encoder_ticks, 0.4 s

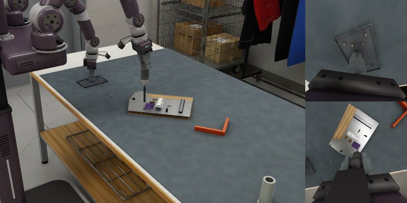R joints 5 30 27 101 -1 8 1, 485 -223 242, 26 -2 -97, -7 -100 1, 36. L joints 7 60 57 40 -5 25 148, 447 242 16, -6 3 -100, -49 -87 0, 2. Torso joints 838. Base. Camera -435 -1485 845, 54 71 -45, 80 -60 2
2100,2392,2352,3194,2032,2135,2064,36,2126,2734,2694,2507,1995,2335,3735,2,838,0,0,2048

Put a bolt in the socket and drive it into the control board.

2100,2382,2346,3197,2036,2146,2060,27,2126,2734,2694,2507,1995,2335,3735,0,838,0,0,2048
